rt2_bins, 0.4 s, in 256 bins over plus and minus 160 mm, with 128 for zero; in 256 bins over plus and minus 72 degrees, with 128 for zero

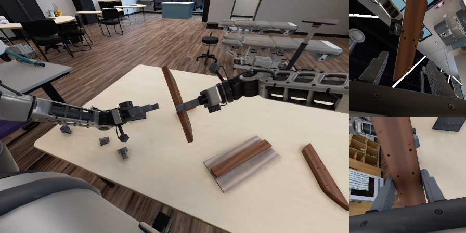R 411 143 235, -36 82 -45, 82 5 -57, 45. L 383 249 219, 40 -85 34, 80 14 -59, 67. Base. Head 25 45. Camera 114 34 509, 64 30 -71, 42 -91 0

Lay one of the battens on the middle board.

0 152 63 101 102 121 120 175 128 128 128 128 128 128 100 128 128 128 128 128
